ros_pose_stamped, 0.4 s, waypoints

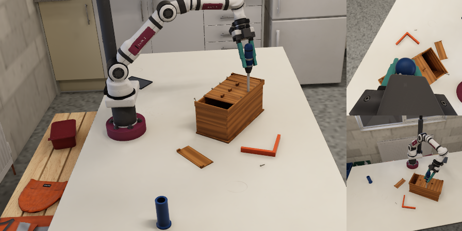R 525 12 281, 17 -46 -87, -94 -34 0, 33. Camera 363 -1603 975, -8 87 -49, 100 5 -8
pose: {position: {x: 0.5252, y: 0.0119, z: 0.2808}, orientation: {x: 0.793, y: -0.554, z: 0.208, w: 0.144}}
gripper: {position: 0.0333}

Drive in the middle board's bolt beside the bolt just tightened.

pose: {position: {x: 0.5248, y: 0.0125, z: 0.2748}, orientation: {x: 0.793, y: -0.554, z: 0.208, w: 0.145}}
gripper: {position: 0.0000}
